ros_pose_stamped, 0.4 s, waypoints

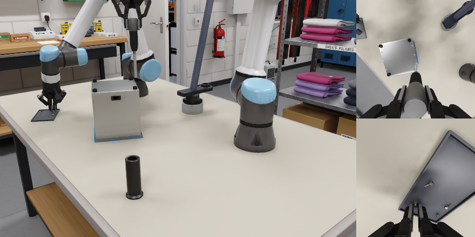R 517 -395 791, -4 -34 -94, 100 -2 -3, 8. L 341 73 1183, 1 1 -100, -80 59 -1, 34. Camera 964 1124 1275, -58 -74 -35, -79 62 0
right_pose: {position: {x: 0.5171, y: -0.3955, z: 0.7909}, orientation: {x: 0.702, y: 0.691, z: -0.134, w: 0.110}}
right_gripper: {position: 0.0080}
left_pose: {position: {x: 0.3415, y: 0.0730, z: 1.1834}, orientation: {x: -0.450, y: 0.893, z: -0.001, w: 0.008}}
left_gripper: {position: 0.0337}

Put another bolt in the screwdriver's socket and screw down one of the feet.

right_pose: {position: {x: 0.5167, y: -0.4016, z: 0.7899}, orientation: {x: 0.715, y: 0.698, z: -0.043, w: 0.020}}
right_gripper: {position: 0.0090}
left_pose: {position: {x: 0.3414, y: 0.0727, z: 1.1842}, orientation: {x: -0.450, y: 0.893, z: -0.001, w: 0.008}}
left_gripper: {position: 0.0242}
